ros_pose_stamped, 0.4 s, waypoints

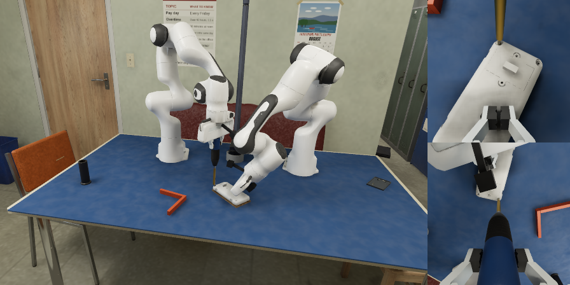R 368 -54 233, 0 -1 -100, 87 -49 0, 37. L 394 43 45, -16 -62 -77, -97 24 0, 4. Camera 1489 128 681, -92 -16 -36, -18 98 2
right_pose: {position: {x: 0.3681, y: -0.0541, z: 0.2330}, orientation: {x: 0.864, y: 0.503, z: -0.002, w: 0.004}}
right_gripper: {position: 0.0369}
left_pose: {position: {x: 0.3937, y: 0.0427, z: 0.0450}, orientation: {x: 0.579, y: -0.741, z: 0.209, w: 0.270}}
left_gripper: {position: 0.0040}

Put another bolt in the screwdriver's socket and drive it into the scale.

right_pose: {position: {x: 0.3691, y: -0.0531, z: 0.2514}, orientation: {x: 0.864, y: 0.504, z: -0.003, w: 0.005}}
right_gripper: {position: 0.0269}
left_pose: {position: {x: 0.3935, y: 0.0427, z: 0.0420}, orientation: {x: 0.579, y: -0.740, z: 0.209, w: 0.270}}
left_gripper: {position: 0.0070}
